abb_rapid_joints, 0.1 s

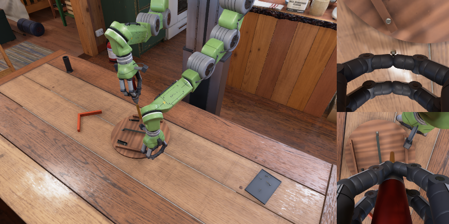R joints -18 3 87 23 64 -143 62, 528 -20 1086, -2 14 -99, 97 25 1, 0, tips 20 -5 145, 18 6 145, -18 8 145, -18 -11 146. L joints -10 17 36 26 28 -95 25, 574 108 814, 0 0 -100, -97 24 0, 0, tips 19 6 130, 18 -7 130, -18 -6 129, -18 5 130. Torso joints 805. Base. Camera 1109 549 1710, -61 -41 -68, -56 83 0
T_ROB_R: MoveAbsJ [-17.6,2.6,86.6,22.5,64.5,-142.8,62.2], vmax, fine, tool0;
T_ROB_R: g_MoveTo 0.0;
T_ROB_R: Set_thumb [19.6,-5.3,145.4];
T_ROB_R: Set_index [18.4,6.3,145.2];
T_ROB_R: Set_middle [-18.4,8.3,145.4];
T_ROB_R: Set_ring [-18.4,-10.7,145.8];
T_ROB_L: MoveAbsJ [-10.5,17.2,36.0,26.4,28.3,-95.1,25.1], vmax, fine, tool0;
T_ROB_L: g_MoveTo 0.0;
T_ROB_L: Set_thumb [18.7,6.1,129.8];
T_ROB_L: Set_index [18.4,-6.6,130.4];
T_ROB_L: Set_middle [-18.4,-6.4,129.4];
T_ROB_L: Set_ring [-18.4,5.4,129.5];
Set_torso [805.0];
Set_base [0.0,0.0,0.0];

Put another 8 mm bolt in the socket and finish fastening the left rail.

T_ROB_R: MoveAbsJ [-17.8,2.7,86.6,22.4,64.5,-142.8,62.4], vmax, fine, tool0;
T_ROB_R: Set_thumb [18.0,3.4,141.3];
T_ROB_R: Set_index [18.4,-6.7,138.9];
T_ROB_R: Set_middle [-18.4,-5.1,138.6];
T_ROB_R: Set_ring [-18.4,3.5,139.3];
T_ROB_L: MoveAbsJ [-10.3,17.0,36.1,26.4,28.4,-95.1,25.0], vmax, fine, tool0;
T_ROB_L: Set_thumb [18.7,2.4,127.2];
T_ROB_L: Set_index [18.4,1.4,124.4];
T_ROB_L: Set_middle [-18.4,-0.6,126.1];
T_ROB_L: Set_ring [-18.4,-0.4,126.2];
Set_base [0.0,4.4,0.0];
